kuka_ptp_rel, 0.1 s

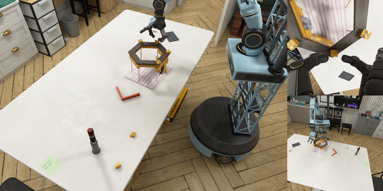R joints 16 27 8 110 -7 41 33, 673 -110 234, 4 -3 -100, 80 -59 5, 36, tips 0 -31 158, 30 125 157, 0 28 160, -30 124 157. Torso joints 505. Base. Camera 581 1306 1154, 9 -67 -73, -99 -13 0

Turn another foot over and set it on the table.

PTP_REL {A1 -0.13, A2 0.16, A3 -0.05, A4 0.07, A5 -0.03, A6 -0.22, A7 0.11}
GRIP(35.9)
